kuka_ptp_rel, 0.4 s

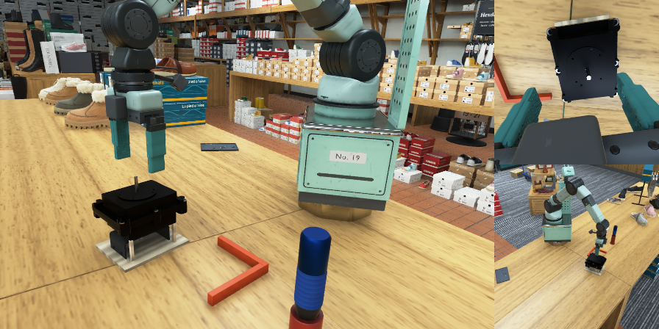R joints -37 42 9 95 -9 43 -11, 379 325 193, 0 0 -100, 88 -48 0, 94. Camera 81 870 389, 17 -93 -32, -98 -19 4

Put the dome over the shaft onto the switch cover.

PTP_REL {A1 -5.04, A2 -4.48, A3 3.27, A4 -2.53, A5 -0.86, A6 7.13, A7 -0.75}
GRIP(91.0)
